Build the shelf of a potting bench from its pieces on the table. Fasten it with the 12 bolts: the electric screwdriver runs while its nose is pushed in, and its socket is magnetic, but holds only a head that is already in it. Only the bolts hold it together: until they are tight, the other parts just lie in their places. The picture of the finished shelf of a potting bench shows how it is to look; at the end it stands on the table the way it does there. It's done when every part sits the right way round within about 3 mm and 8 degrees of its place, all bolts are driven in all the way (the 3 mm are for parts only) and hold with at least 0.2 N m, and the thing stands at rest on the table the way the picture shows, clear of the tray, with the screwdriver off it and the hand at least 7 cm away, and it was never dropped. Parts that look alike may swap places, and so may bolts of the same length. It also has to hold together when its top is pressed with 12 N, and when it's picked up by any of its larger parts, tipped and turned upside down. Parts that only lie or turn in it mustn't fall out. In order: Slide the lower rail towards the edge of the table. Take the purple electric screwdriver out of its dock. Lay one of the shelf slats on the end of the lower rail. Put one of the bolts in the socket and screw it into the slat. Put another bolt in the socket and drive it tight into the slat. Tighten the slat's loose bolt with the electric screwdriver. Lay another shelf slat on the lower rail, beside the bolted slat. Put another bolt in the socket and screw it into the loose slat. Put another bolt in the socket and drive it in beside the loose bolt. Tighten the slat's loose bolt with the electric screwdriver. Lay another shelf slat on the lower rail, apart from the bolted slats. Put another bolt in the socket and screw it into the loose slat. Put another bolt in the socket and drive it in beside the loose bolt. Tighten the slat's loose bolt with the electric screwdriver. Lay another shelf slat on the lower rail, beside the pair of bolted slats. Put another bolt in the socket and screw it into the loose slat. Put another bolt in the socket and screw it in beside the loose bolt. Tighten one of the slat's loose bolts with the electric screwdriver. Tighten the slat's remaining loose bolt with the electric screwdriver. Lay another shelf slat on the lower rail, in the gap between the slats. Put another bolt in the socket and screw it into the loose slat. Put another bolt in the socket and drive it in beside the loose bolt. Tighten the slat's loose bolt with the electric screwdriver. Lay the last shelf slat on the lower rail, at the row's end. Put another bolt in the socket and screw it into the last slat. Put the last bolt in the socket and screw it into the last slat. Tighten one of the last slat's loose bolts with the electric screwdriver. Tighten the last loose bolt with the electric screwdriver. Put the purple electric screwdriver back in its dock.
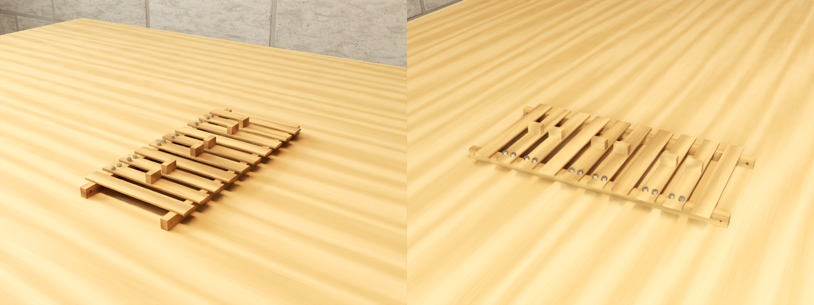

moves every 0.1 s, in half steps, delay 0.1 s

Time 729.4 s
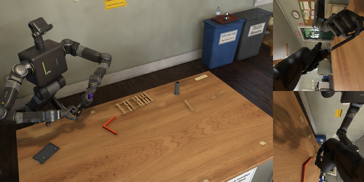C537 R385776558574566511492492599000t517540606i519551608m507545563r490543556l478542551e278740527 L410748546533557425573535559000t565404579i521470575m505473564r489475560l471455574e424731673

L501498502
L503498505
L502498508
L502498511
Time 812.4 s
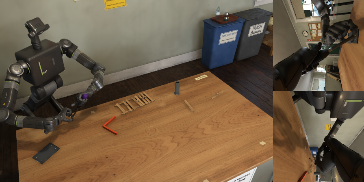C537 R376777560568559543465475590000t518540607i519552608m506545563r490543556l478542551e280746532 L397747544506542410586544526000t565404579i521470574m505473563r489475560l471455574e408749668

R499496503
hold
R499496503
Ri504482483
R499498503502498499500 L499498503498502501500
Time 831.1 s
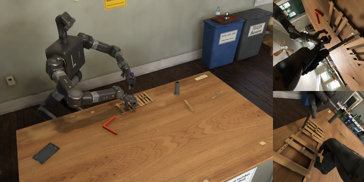C537 R474796602500600501585500553004t517533607i518561608m506543574r490540566l479539559e388729551 L489763635588527460543493590000t565404579i521470574m505473563r489475560l471455574e435751750

hold
hold
hold
L498500501
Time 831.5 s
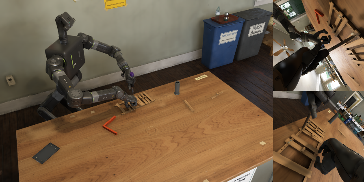C537 R473796603499600501585500553004t517533607i518561608m506543574r490540566l479539559e389729551 L488763635587527460543493590000t565404579i521470574m505473563r489475560l471455574e435752750

hold
hold
hold
hold
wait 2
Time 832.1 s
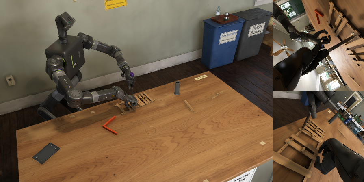C537 R473796603499600501585500553004t517533607i518561608m506543574r490540566l479539559e389729551 L488764635587528460543493590000t564404579i521470574m505473563r489475560l471455574e435752749

L497498502
hold
L498498501
L500498500
L501498497
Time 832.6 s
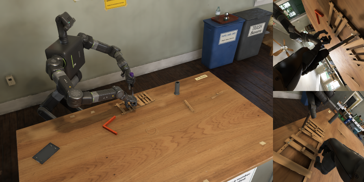C537 R473796603499600501585500553004t517533607i518561608m506543574r490540566l479539559e389729551 L488764635587528460543493590000t565404579i521470574m505473563r489475560l471455574e435752750

L501498497
hold
hold
L497500502
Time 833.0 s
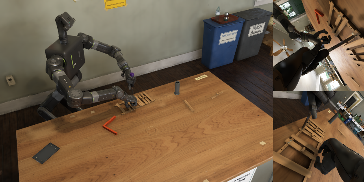C537 R473796603499600501585500553004t517533607i518561608m506543574r490540566l479539559e389729551 L489764635587528460543493590000t565404579i521470574m505473563r489475560l471455574e435752749

hold
L497502502
hold
hold
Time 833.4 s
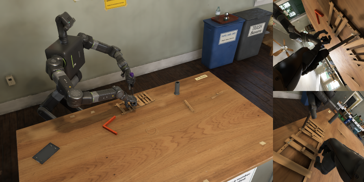C537 R473796603499600501585500553004t517533607i518561608m506543574r490540566l479539559e389729551 L488764635587528460543493590000t565404579i521470574m505473563r489475560l471455574e435752749

hold
hold
hold
hold
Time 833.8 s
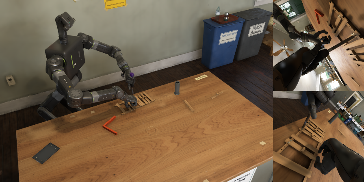C537 R473796603499600501585500553004t517533607i518561608m506543574r490540566l479539559e389729551 L488764635587528460543493590000t564404579i521470574m505473563r489475560l471455574e435752749

hold
L497498502
L495496503
L497496502
L500496500
L502494499
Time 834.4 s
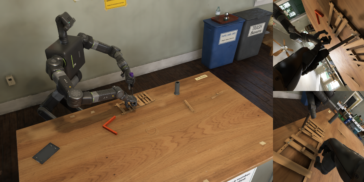C537 R474796603499600501585500553004t517533607i518561608m506543574r490540566l479539559e389729551 L488764635587528460543493590000t565404579i521470574m505473563r489475560l471455574e435752749

L502494499
hold
L500494500
L498496501
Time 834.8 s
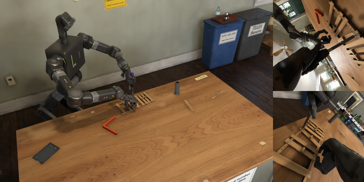C537 R474796603499600501585500553004t517533607i518561608m506543574r490540566l479539559e389729551 L489763635587527460543493590000t565404579i521470574m505473563r489475560l471455574e435752749

L498498504
hold
hold
hold
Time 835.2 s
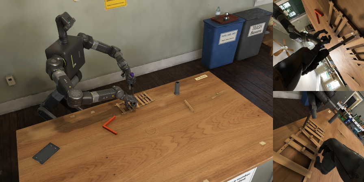C537 R473796603499600501585500553004t517533607i518561608m506543574r490540566l479539559e388729551 L489763635587527460543493590000t565404579i521470574m505473563r489475560l471455574e435752749

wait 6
L498498501
L498500501
hold
hold
hold
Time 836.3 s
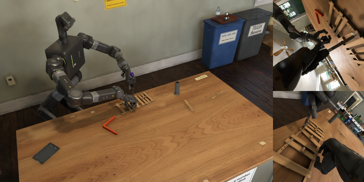C537 R473796603499600501585500553004t517533607i518561608m506543574r490540566l479539559e389729551 L489763635587527460543493590000t565404579i521470574m505473563r489475560l471455574e435752749

hold
hold
hold
L498500501
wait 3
L497498502
L496496500
L497496499
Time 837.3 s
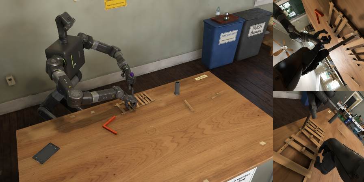C537 R473796603499600501585500553004t517533607i518561608m506543574r490540566l479539559e389729551 L489764635587528460543493590000t565404579i521470574m505473563r489475560l471455574e435752749

L499496498
L501496497
hold
L499496498
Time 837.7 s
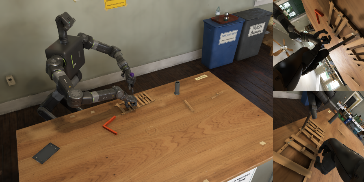C537 R474796603499600501585500553004t517533607i518561608m506543574r490540566l479539559e389729551 L489764634587528460543493590000t565404579i521470574m505473563r489475560l471455574e435752749

L498498501
hold
L498500504
hold
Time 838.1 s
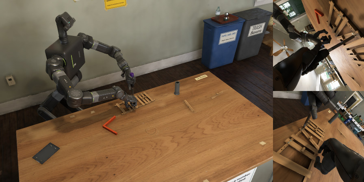C537 R473796603499600501585500553004t517533607i518561608m506543574r490540566l479539559e389729551 L489764634587528460543493590000t565404579i521470574m505473563r489475560l471455574e435752749

hold
hold
hold
hold
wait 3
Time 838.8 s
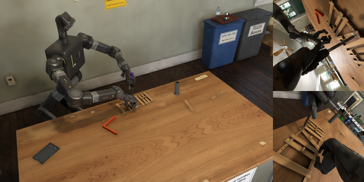C537 R473796602499600501585500553004t517533607i518561608m506543574r490540566l479539559e389729551 L489764634587528460543493590000t564404579i521470574m505473563r489475560l471455574e435752749

L497498502
L496498500
hold
L500498500
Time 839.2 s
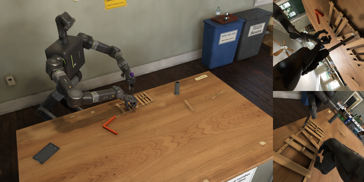C537 R473796603499600501585500553004t517533607i518561608m506543574r490540566l479539559e389729551 L488764635587528460543493590000t564404579i521470574m505473563r489475560l471455574e435752749

hold
L503498501
L501498502
hold
